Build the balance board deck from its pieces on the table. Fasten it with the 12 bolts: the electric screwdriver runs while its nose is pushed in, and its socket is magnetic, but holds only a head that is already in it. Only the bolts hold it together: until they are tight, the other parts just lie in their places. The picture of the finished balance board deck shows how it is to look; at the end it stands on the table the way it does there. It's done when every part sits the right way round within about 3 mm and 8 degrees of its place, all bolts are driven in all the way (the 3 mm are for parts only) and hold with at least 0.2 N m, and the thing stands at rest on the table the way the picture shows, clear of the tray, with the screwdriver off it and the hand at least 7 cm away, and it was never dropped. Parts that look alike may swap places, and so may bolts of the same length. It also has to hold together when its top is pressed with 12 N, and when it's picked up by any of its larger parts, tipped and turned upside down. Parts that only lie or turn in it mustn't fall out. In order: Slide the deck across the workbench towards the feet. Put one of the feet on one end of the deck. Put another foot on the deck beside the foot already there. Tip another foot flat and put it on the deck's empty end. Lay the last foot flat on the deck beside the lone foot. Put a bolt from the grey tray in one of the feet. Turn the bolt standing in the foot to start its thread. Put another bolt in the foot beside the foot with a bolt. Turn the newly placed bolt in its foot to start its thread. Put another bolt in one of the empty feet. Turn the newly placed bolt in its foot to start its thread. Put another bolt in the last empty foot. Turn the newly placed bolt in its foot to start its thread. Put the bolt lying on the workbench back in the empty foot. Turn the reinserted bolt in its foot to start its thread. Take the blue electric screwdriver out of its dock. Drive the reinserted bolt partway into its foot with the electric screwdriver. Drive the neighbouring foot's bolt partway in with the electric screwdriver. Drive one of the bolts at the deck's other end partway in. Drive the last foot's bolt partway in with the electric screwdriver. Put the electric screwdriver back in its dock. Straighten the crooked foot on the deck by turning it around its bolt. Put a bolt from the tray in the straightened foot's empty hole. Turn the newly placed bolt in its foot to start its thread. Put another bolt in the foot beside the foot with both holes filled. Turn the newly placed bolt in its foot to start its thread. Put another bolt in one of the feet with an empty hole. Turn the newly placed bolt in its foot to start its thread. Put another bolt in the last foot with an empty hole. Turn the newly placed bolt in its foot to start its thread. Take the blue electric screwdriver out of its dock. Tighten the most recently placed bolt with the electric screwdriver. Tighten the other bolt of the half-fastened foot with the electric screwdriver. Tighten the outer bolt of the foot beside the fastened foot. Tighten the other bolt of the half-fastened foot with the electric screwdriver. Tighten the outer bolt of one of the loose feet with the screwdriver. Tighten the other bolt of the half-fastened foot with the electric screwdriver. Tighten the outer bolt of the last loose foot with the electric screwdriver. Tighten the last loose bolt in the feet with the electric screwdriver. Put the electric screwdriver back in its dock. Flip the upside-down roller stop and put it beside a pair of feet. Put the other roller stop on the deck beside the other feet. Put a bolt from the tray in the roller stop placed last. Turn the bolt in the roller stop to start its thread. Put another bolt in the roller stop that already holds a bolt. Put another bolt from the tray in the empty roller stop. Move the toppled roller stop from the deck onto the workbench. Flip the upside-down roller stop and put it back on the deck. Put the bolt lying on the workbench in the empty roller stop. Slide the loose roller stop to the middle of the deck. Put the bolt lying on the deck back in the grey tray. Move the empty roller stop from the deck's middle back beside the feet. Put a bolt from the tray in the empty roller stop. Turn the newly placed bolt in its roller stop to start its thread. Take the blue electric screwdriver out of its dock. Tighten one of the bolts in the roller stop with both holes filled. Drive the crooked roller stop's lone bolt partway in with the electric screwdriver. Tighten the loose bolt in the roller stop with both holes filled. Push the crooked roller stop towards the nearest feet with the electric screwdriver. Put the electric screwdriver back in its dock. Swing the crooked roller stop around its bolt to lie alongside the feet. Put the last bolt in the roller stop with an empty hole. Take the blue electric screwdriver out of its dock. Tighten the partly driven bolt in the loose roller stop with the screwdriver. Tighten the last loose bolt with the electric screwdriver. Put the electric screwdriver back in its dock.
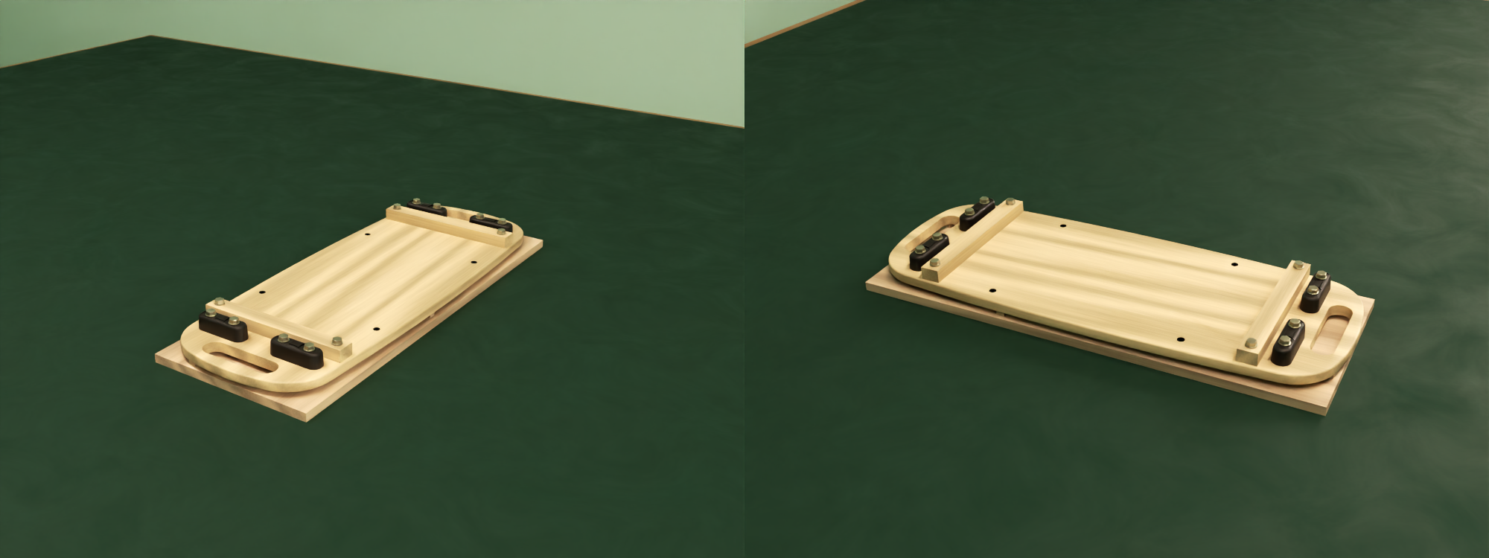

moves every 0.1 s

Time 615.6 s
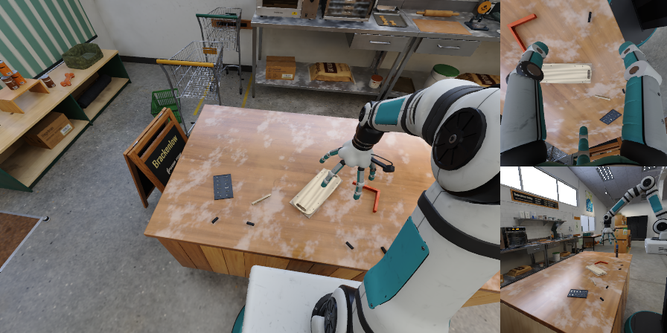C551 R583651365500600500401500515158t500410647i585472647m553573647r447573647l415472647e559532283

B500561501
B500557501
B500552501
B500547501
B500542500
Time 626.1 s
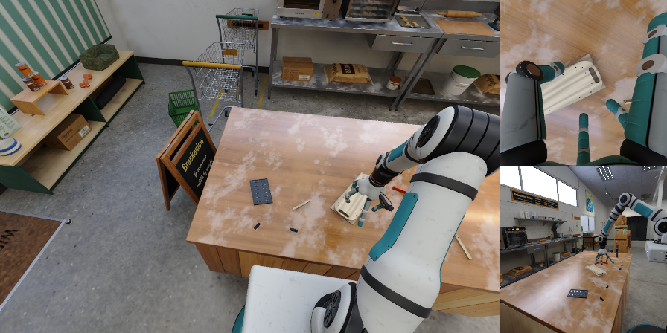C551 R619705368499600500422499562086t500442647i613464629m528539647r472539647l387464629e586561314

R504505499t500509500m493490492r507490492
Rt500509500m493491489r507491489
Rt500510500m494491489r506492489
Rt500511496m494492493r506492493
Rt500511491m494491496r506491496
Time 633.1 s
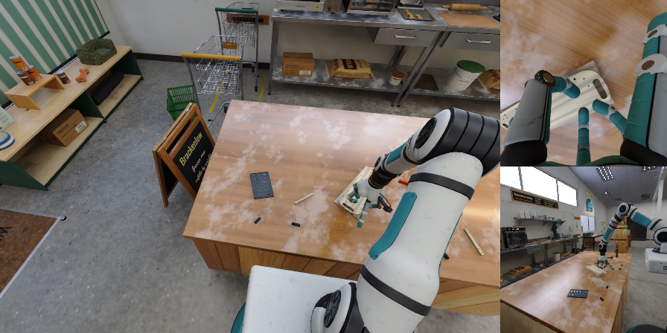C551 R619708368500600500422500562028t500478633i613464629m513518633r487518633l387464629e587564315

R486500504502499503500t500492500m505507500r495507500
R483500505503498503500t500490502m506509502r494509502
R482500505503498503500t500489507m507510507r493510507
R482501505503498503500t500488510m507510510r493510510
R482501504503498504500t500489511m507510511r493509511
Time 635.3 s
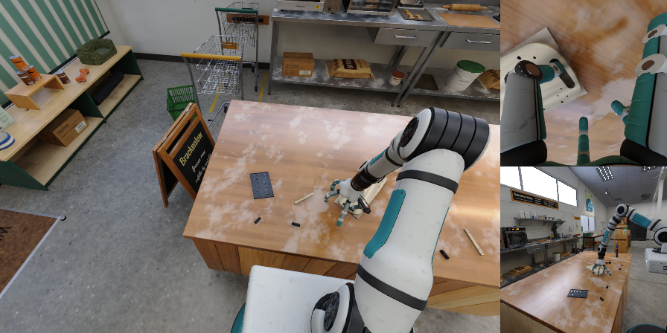C551 R600714374488599510419484557103t500440647i613464629m535548646r465548646l387464629e584566319

hold
R499499494
R497500487
R493500479
R491500474
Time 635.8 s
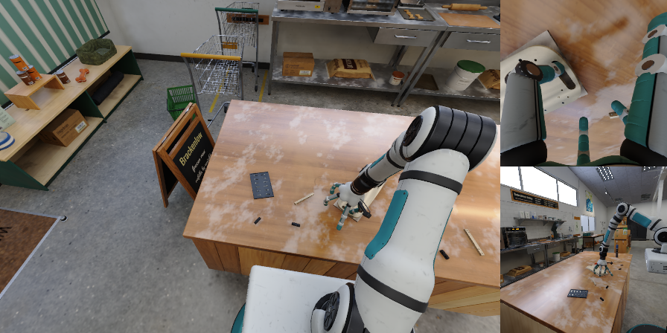C551 R598714368488599510419484556103t500441647i613464629m535548646r465548646l387464629e583564318

R490500471
R491501470
R491501469
R491500470t500498500
R490499470
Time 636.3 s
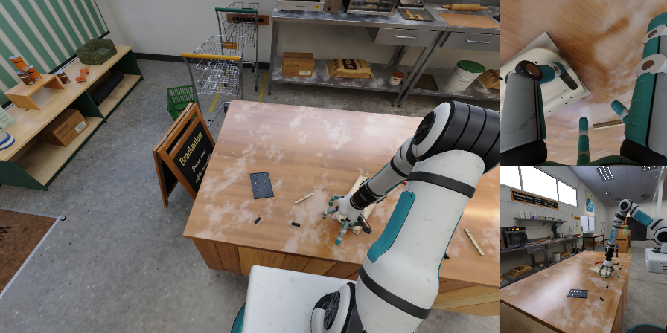C551 R594715353488599510419484556103t500441647i613464629m535548646r465548646l387464629e583559314

R489500471
R490500471
R490499470
R491499470
R491499472
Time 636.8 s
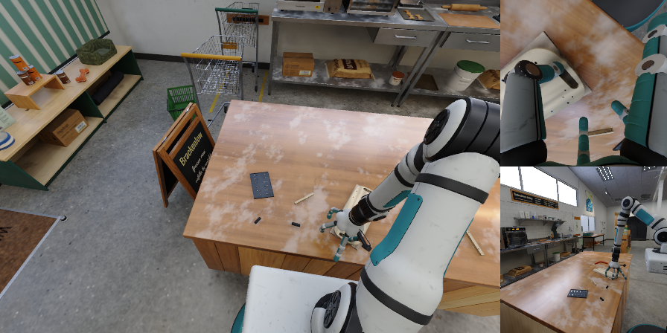C551 R589715339488599510419484556103t500440647i613464629m535548646r465548646l387464629e583554309

R492499476
R493499480
R496500486t500499500
hold
hold
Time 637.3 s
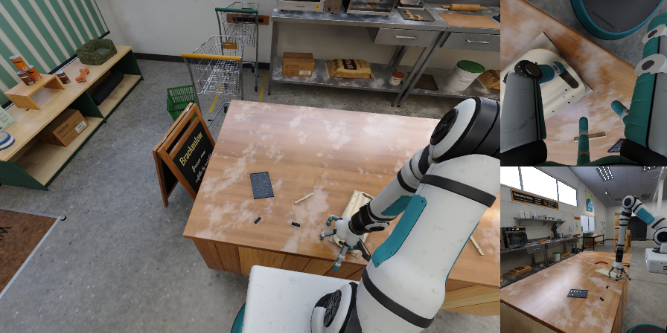C551 R586714331488599510419484556104t500440647i613464629m535548646r465548646l387464629e583553307

hold
hold
Rm500499500r500499500
R499494499t500504500m497496500r503496500
R499488499t500508500m495494500r505494500
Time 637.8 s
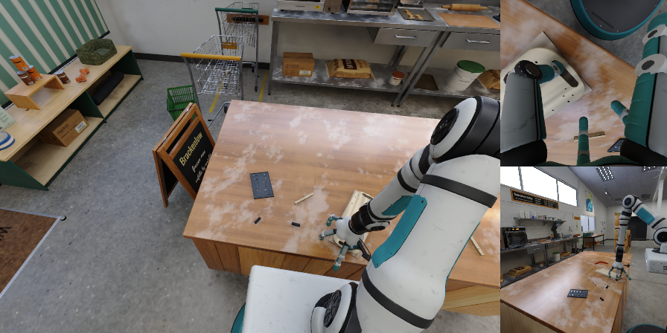C551 R586713331487599510419484556100t500441647i613464629m534547646r466547646l387464629e583552306

R500485499t500511500m494492500r506492500
R503486500499500499500t500511500m493491500r507491500
R507490500498500498500t500511498m493490497r507490497
R512494501498500497500t500511494m493490494r507490494
R515497501498500496500t500511491m494491491r506491491
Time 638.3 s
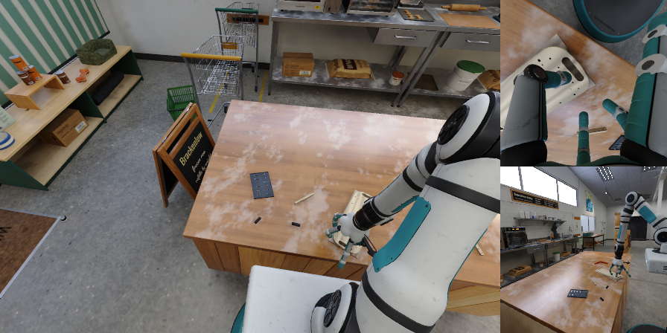C551 R590708331491599507419488557065t500459643i613464629m524533643r476533643l387464629e580548302

R516499501497500496500t500511489m494492489r506492489
R516500500497500496500t500510492m494492492r506492492
R516500500497500496500t500509495m494492495r506492495
R516499501497500496500t500507498m494491498r506491498
R515499501497500496500t500504499m496495499r504495499
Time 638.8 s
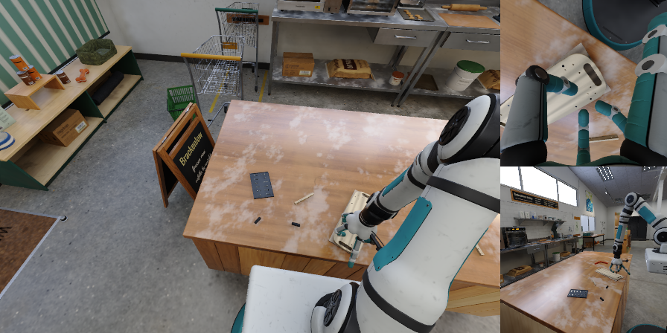C551 R598708332497600502418497557038t500472633i613464629m516522633r484522633l387464629e582549303

R510499500498500496500t500503500m497496500r503496500
R504500499t500504500
Rt500501498i499500501m497496498r503496498l501500501
R500499499t500505495i496501504m495493495r505493495l504501504
Rt500502500i500499500m501500500r499500500l500499500
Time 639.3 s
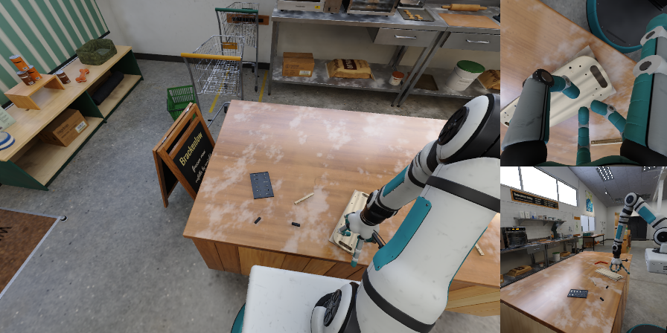C551 R601708332501600500418500557022t500478630i611464631m510514630r490514630l389464631e582549303

Ri501500499m502502502r498502502l499500499
hold
Ri501500499m501502501r499502501l499500499
hold
Ri502499498l498499498
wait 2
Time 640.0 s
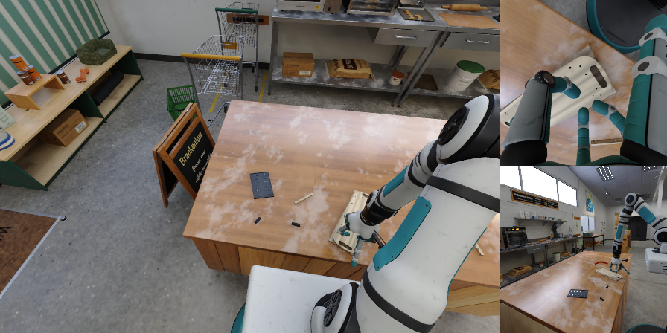C551 R601708332501600500418501557028t500478633i612464630m513518633r487518633l388464630e582549303

Ri501500499l499500499
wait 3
Ri502499498l498499498
hold
hold
Ri500500499l500500499
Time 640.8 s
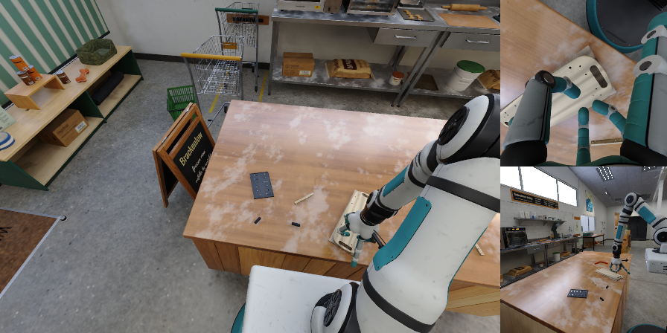C551 R601708332501600500418501557028t500478633i613463629m513518633r487518633l387463629e582549303

hold
hold
hold
Ri500500501l500500501
hold
Ri500500501l500500501
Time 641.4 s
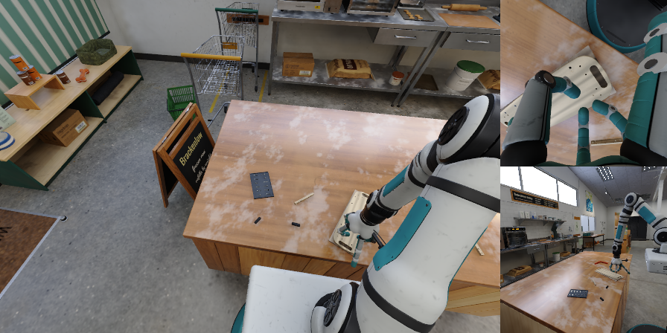C551 R601708332501600500418501557028t500478633i613463629m513518633r487518633l387463629e582549303

hold
hold
Ri501500499l499500499
hold
hold
Ri502499498l498499498
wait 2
Ri500500499l500500499
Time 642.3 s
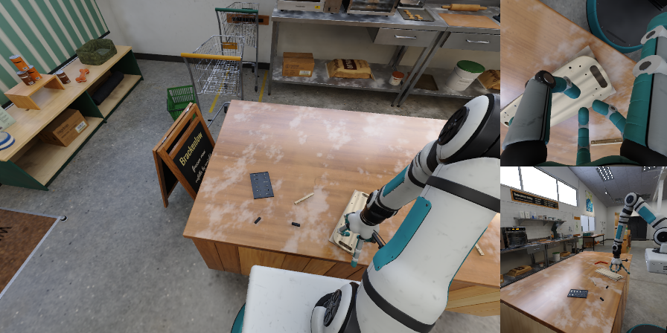C551 R601708332501600500418501557028t500478633i613463629m513518633r487518633l387463629e582549303

hold
hold
hold
Ri500500501l500500501
hold
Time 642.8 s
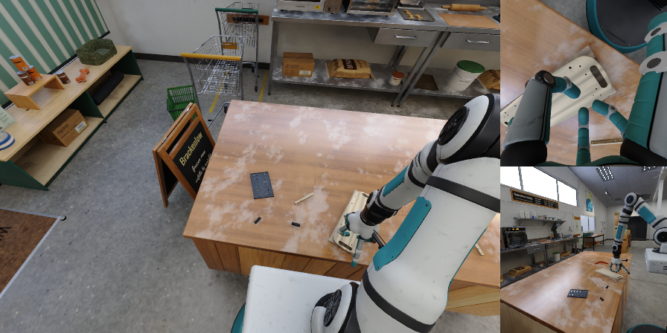C551 R601708332501600500418501557028t500478633i613463629m513518633r487518633l387463629e582549303

Ri500500501l500500501
hold
hold
Ri501500499l499500499
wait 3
Ri502499498l498499498
hold
hold
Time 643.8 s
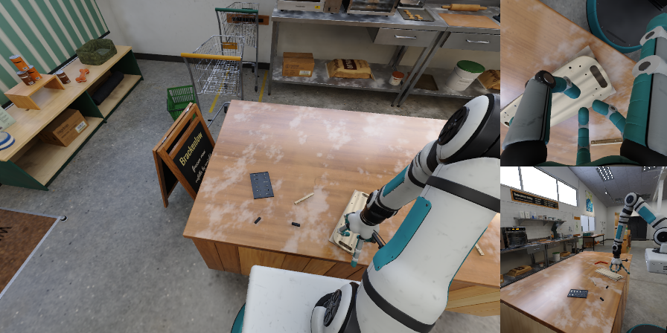C551 R601708332501600500418501557028t500478633i613463629m513518633r487518633l387463629e582549303

Ri500500499l500500499
hold
hold
R492499502501508500500i503499497l497499497
R475499507501523500500i504499496l496499496
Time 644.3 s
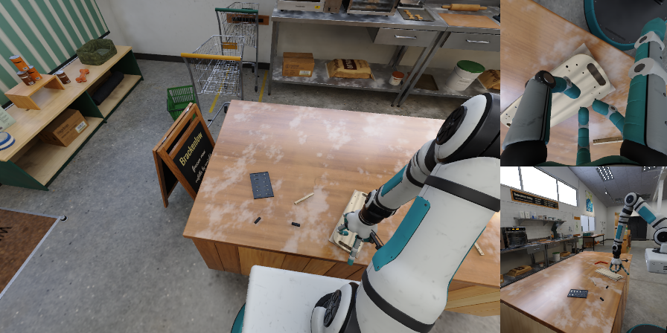C551 R598708333501600501424500565028t500478633i610464632m513518633r487518633l390464632e581549304

R463499511500534500500i504499496l496499496
R459500513500537500500i504499496l496499496
R460500513500538501500
R461500512501538501500
R461501512501539501500
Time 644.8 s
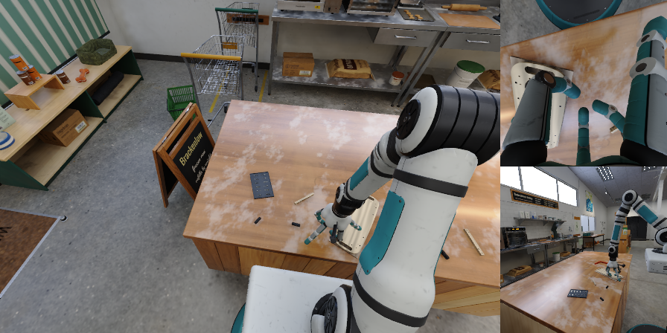C551 R579708339501600500476500597028t500478633i611464631m513518633r487518633l389464631e568548309

R460501513500538501500
R458500514500535501500
R460500513501527501500
R467502510501514501500
R476503507500505501500
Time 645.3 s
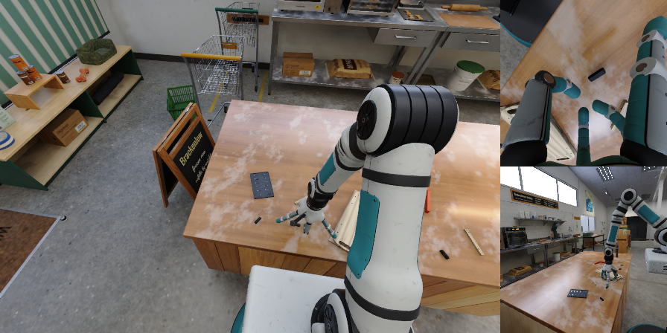C551 R556709347501600500529499596028t500478633i611464631m513518633r487518633l389464631e555550313

R485502504
R492500502
R497499500
hold
hold
hold
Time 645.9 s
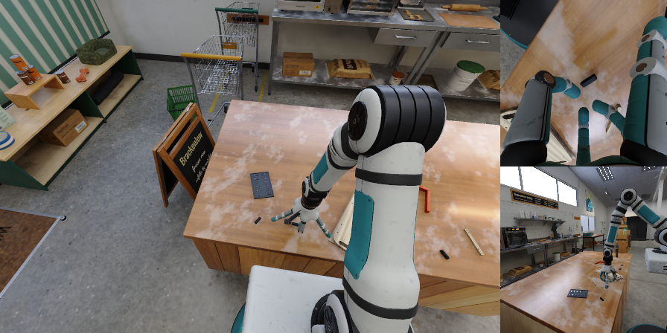C551 R553710348500600500529500596028t500478633i611464631m513518633r487518633l389464631e552550314

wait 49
R501500499
R497508499
R493518500
R492523500
R494521500
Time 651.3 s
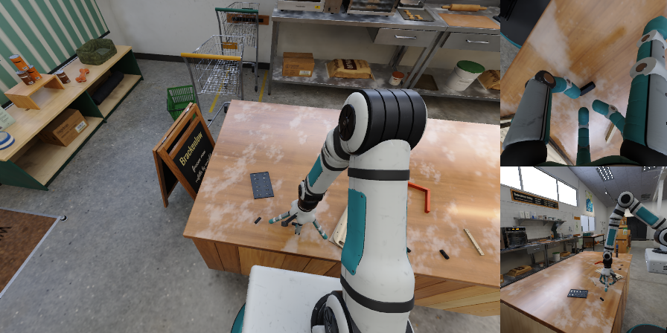C551 R550716348500600500529500596028t500478633i611464631m513518633r487518633l389464631e551556319

R498516499
R500512498
R501507499
hold
R500499498
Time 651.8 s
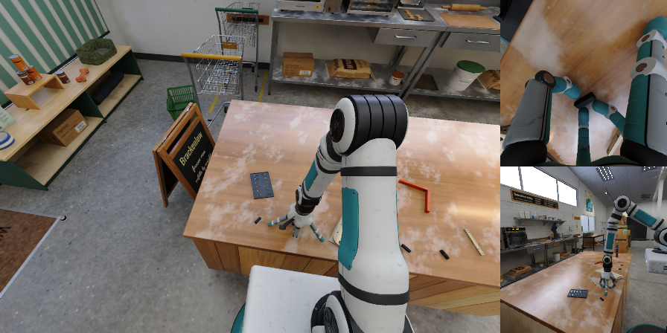C551 R550722348500600500529500596028t500478633i611464631m513518633r487518633l389464631e550560323

R500499496
R499498495
R499497495
R499496494
R499496493
